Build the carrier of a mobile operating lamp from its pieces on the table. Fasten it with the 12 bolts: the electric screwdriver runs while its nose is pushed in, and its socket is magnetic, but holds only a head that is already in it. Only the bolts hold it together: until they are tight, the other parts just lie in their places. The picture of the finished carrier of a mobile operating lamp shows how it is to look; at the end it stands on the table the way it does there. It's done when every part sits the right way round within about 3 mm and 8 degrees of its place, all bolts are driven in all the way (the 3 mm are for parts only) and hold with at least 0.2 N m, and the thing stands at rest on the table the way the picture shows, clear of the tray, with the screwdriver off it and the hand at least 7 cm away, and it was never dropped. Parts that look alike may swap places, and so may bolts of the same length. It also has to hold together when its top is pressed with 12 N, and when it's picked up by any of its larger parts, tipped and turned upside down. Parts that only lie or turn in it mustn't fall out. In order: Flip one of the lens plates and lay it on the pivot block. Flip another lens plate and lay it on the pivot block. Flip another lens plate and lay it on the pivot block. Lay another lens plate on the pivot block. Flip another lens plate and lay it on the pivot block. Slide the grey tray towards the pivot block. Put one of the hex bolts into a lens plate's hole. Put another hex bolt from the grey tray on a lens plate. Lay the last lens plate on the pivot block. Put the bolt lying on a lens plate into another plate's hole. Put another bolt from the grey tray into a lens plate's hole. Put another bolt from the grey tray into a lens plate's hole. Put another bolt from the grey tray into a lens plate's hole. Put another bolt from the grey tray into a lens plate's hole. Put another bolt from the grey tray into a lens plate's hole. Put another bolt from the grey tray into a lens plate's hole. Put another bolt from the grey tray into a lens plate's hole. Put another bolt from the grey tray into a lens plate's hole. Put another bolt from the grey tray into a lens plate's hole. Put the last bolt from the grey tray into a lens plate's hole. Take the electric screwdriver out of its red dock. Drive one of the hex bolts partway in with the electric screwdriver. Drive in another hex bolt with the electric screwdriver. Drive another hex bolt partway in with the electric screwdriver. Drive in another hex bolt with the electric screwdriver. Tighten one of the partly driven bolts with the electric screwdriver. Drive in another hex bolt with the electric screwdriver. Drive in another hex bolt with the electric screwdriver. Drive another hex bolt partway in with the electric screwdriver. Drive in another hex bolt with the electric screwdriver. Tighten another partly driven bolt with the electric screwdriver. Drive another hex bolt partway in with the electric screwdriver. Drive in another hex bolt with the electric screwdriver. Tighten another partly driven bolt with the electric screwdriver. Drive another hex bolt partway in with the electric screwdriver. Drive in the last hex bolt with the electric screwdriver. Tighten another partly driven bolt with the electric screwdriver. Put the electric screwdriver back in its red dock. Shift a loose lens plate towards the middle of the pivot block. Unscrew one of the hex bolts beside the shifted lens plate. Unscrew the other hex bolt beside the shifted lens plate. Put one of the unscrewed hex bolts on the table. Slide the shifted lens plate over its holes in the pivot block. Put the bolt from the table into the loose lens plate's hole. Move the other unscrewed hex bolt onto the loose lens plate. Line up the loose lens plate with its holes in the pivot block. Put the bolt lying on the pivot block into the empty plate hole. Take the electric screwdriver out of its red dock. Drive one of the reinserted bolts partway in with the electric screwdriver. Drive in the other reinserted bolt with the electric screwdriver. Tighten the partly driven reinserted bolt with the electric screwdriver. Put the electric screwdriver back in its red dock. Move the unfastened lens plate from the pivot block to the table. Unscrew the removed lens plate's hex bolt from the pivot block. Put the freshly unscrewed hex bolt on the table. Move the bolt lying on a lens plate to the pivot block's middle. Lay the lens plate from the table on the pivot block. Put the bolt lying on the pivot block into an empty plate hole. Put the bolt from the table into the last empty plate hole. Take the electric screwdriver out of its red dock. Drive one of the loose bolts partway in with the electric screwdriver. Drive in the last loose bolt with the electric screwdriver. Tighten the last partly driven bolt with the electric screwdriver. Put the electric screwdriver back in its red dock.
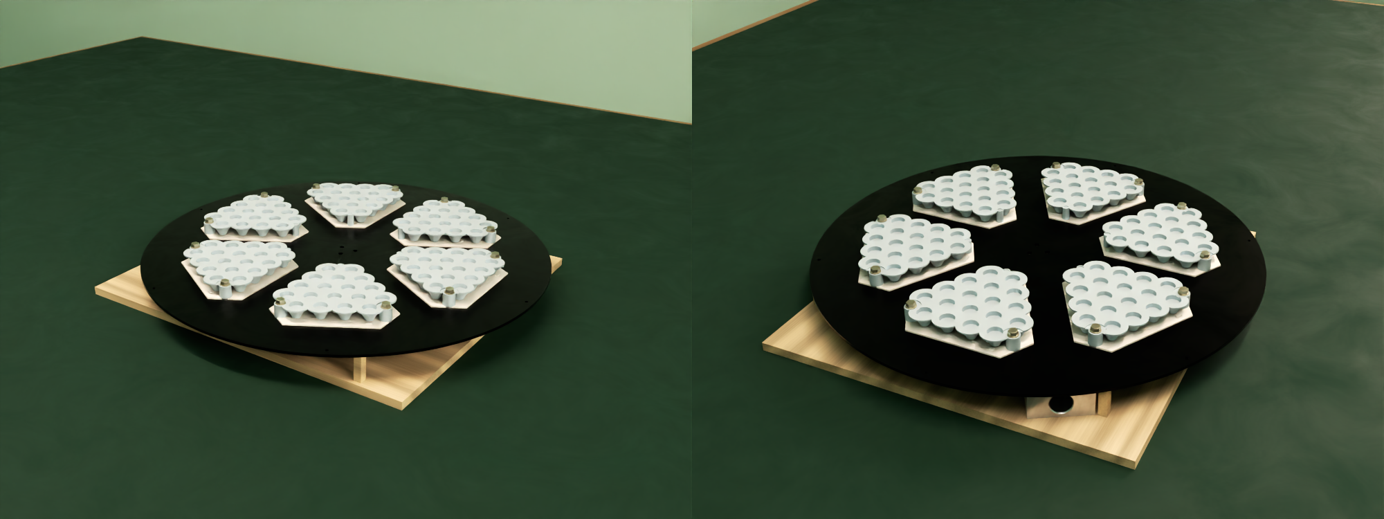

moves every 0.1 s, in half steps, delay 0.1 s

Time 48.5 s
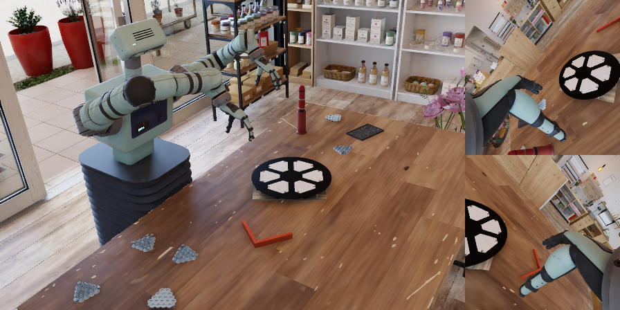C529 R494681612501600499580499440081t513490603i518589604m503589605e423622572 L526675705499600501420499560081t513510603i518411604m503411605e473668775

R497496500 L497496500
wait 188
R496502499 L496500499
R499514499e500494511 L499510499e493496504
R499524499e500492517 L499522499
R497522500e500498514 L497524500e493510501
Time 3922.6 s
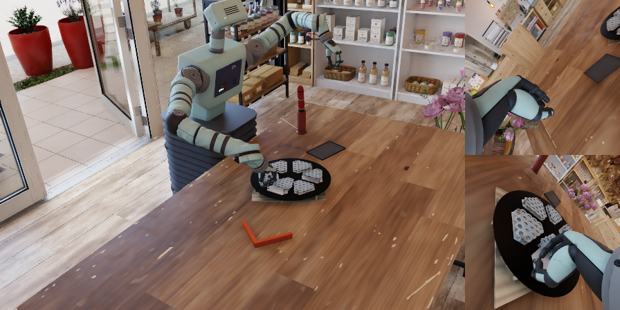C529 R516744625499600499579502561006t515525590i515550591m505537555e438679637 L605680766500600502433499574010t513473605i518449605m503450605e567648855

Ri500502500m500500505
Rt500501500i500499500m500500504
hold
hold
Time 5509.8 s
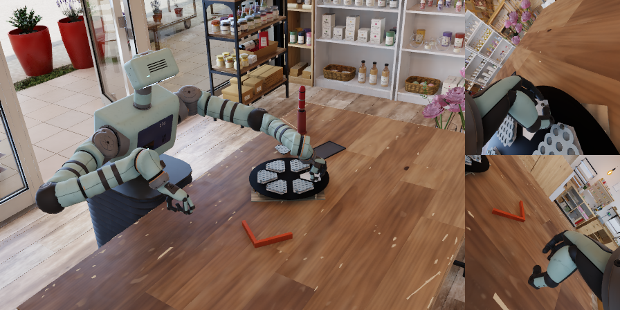C529 R444717553502600500589498454018t514518591i514560592m505536562e353688541 L565744634497600499423497436008t514475590i515446591m506464563e513702685

L499498504500570500500
L500496503500578500500
L500496503499580501500
L500496503499580501500
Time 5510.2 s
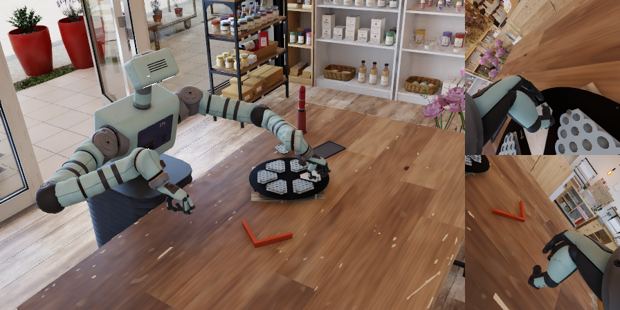C529 R444717553502600500589498454018t514518591i514560592m505536562e353688541 L566744634496600501401497488008t514475590i515446591m506464563e516704700

L501498504499580501500
L501496501499580501500
L500496500497580500500
L500496500497580500500
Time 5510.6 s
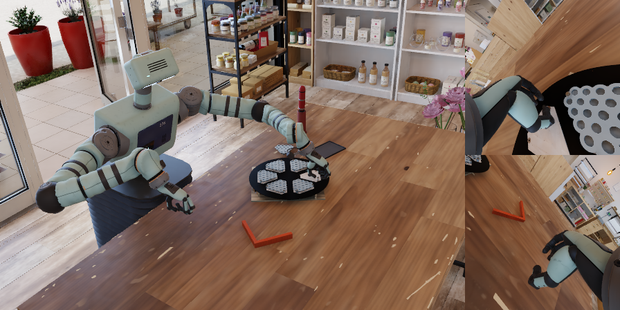C529 R444717553502600500589498454018t514518591i514560592m505536562e353688541 L567744633498600504412496548008t514475590i515446591m506464563e516705712

L501498501499580501500
L501498501499580501500
L500496500499580501500
L499496499499580501500
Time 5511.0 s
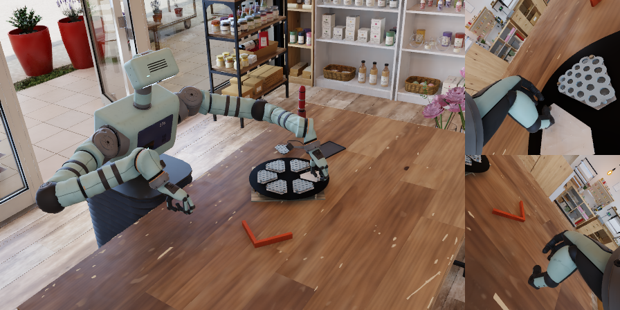C529 R444717553502600500589498454018t514518591i514560592m505536562e353688541 L567744631499600505456495590008t514475590i515446591m506464563e516706713

L499498499499580501500
L497498500499566499500
L496496501499548499500
L496496501500528500500
